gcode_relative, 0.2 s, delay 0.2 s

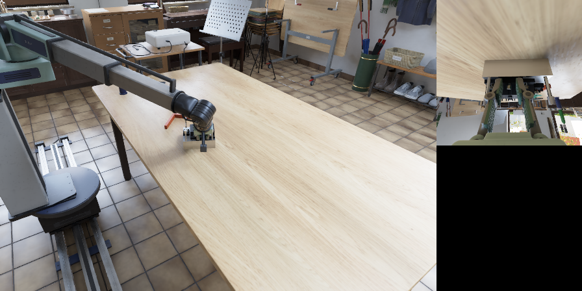R 593 -759 821, 29 55 -78, -89 45 -1, 26. Base. Camera 109 -1631 1428, 45 70 -55, 84 -54 1

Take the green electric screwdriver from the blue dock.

G4 P0
